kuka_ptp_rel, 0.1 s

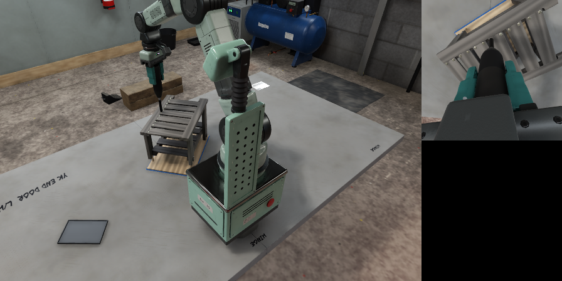R joints 2 25 6 91 -2 65 -16, 491 -13 1126, -1 0 -100, 34 -94 -1, 37. Camera -491 473 1644, 63 -48 -61, -62 -79 -2

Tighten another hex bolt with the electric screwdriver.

PTP_REL {A1 0.05, A2 0.03, A3 -0.01, A4 -0.05, A5 0.00, A6 0.02, A7 -0.07}
GRIP(27.2)
